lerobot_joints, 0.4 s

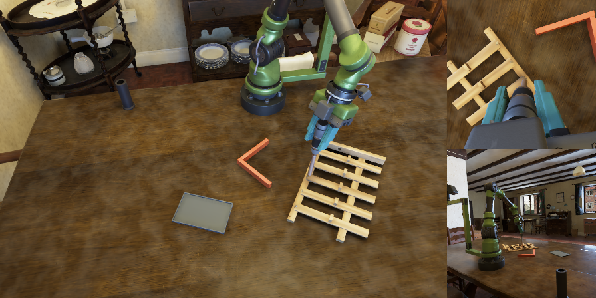R joints -40 11 -26 111 -33 65 68, 382 45 933, 15 -27 -95, -88 -47 -1, 34. Camera 884 -242 1508, -66 6 -74, 14 99 -4
{"j1.pos": -39.8, "j2.pos": 11.4, "j3.pos": -25.9, "j4.pos": 110.7, "j5.pos": -32.9, "j6.pos": 64.7, "j7.pos": 67.5, "grip.pos": 36}

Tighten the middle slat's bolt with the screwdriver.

{"j1.pos": -39.7, "j2.pos": 11.2, "j3.pos": -25.9, "j4.pos": 111.8, "j5.pos": -32.8, "j6.pos": 63.5, "j7.pos": 68.1, "grip.pos": 0}
